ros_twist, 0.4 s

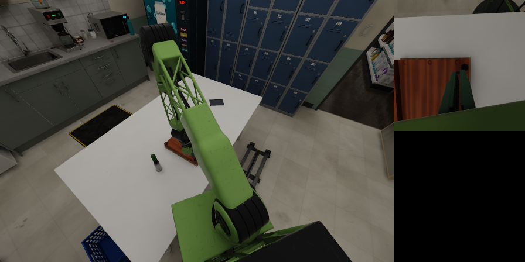R 499 17 83, -19 -28 -94, -78 62 -2, 6. Base. Head -19 50. Camera 12 169 964, 61 -21 -77, -33 -94 0

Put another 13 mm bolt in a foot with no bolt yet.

twist: {linear: {x: -0.019, y: 0.006, z: -0.039}, angular: {x: -0.03, y: 0.02, z: -0.08}}
gripper: {position: 0.000}
cmd_vel: {linear: {x: 0.000, y: 0.000}, angular: {z: 0.000}}
head: {pan: 0.00, tilt: 0.00}
